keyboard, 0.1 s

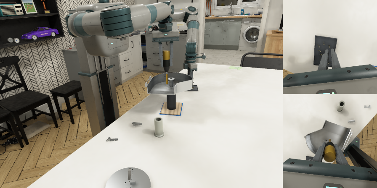R 110 281 969, 0 100 1, -99 0 10, 36. L 301 524 1242, 0 100 0, 12 0 -99, 11. Base. Camera 563, -3 42 91, 100 8 0

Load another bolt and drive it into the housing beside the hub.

R> d1 f4 w2 x36 L> d2 f5 q1
